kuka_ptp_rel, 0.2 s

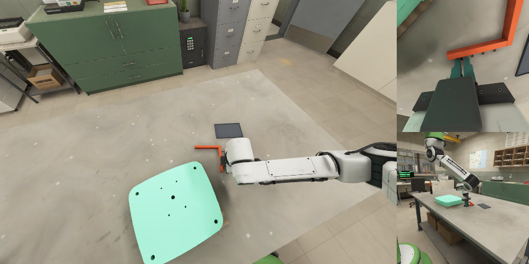R joints 71 62 -132 127 33 -81 3, 669 -34 778, 12 -8 -99, 93 -34 14, 10. Torso joints 478. Base. Head -20 56. Camera 509 171 1387, 52 -19 -83, -34 -94 0

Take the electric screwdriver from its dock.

PTP_REL {A1 -0.43, A2 1.14, A3 2.17, A4 2.15, A5 2.09, A6 -1.87, A7 0.23}
GRIP(50.1)
